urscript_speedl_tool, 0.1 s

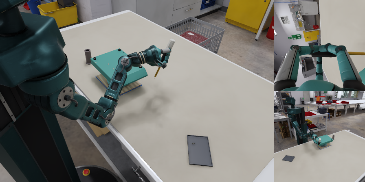R 161 585 924, 74 36 58, -57 78 25, 15, tips 0 -8 144, 6 3 143, -28 16 153. Base. Camera 813, 0 67 74, 100 -1 0

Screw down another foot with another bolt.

speedl(in_tool([-0.200, 0.067, -0.016, 0.10, -0.34, -0.05]), a=5)
rq_move(254)
set_thumb([0.000, 0.000, 0.000])
set_index([0.000, 0.000, 0.000])
set_middle([0.000, 0.000, 0.000])
set_base([0.000, 0.000, 0.00])
